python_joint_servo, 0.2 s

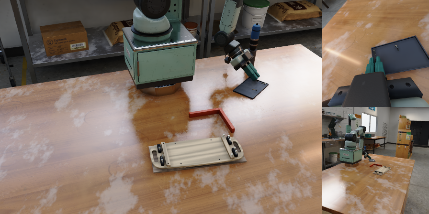R joints -93 66 3 121 55 -57 14, 102 417 784, 62 46 -64, 51 -85 -12, 7. Camera 1178 -361 1541, -77 24 -59, 30 95 0
arm.servo_j([-1.619, 1.159, 0.060, 2.104, 0.957, -0.993, 0.251])
arm.gripper.move(0.007)

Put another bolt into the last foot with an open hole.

arm.servo_j([-1.617, 1.163, 0.059, 2.101, 0.954, -0.991, 0.251])
arm.gripper.move(0.005)
